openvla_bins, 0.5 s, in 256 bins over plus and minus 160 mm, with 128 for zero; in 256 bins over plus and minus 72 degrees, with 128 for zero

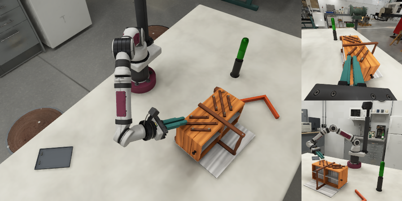R 119 77 880, 84 -15 52, 47 69 -56, 6. Camera 921, -6 -63 -78

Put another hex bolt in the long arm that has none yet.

129 129 129 127 129 128 11
